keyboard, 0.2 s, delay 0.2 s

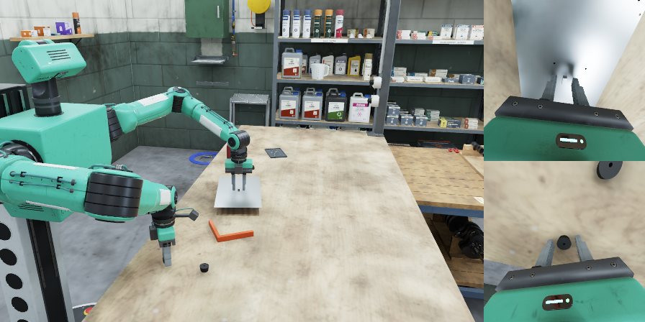R -234 701 1023, 0 100 0, 31 0 -95, 44. L -12 664 1478, 0 100 0, 100 0 -2, 30. Base. Camera 720, 0 35 94, 100 0 0

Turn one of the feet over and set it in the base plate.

R> x44
